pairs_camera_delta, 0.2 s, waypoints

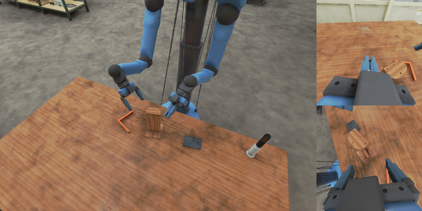R -133 -12 983, 48 80 36, -62 60 -51, 94. L 52 52 896, -57 82 -4, -71 -47 52, 6. Base. Camera 1724, -1 -65 -76

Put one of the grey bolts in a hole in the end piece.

R: position x=+0 y=+0 z=+0 | L: position x=-27 y=-15 z=+2 rotation rx=-5.3 ry=+3.3 rz=+13.7 grip=-6
